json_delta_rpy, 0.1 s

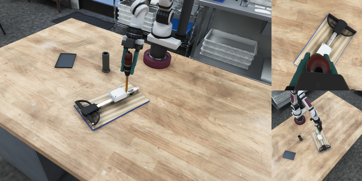R 416 30 946, 35 5 -93, 14 -99 0, 32. Camera 1030 378 1448, -68 -33 -66, -50 86 8

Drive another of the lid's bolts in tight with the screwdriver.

{"arm": {"position": {"x": -0.3, "y": -0.5, "z": 1.4}, "grip": 0.28}}
